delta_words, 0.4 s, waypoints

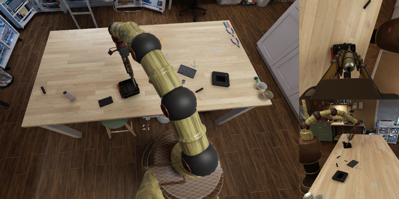R -135 787 583, 22 89 -41, 38 -46 -80, 32. Base. Camera 965, 0 91 42, 100 0 0

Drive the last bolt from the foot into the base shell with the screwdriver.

R down 1 away 2 tipnear 1 close 32 B500500500
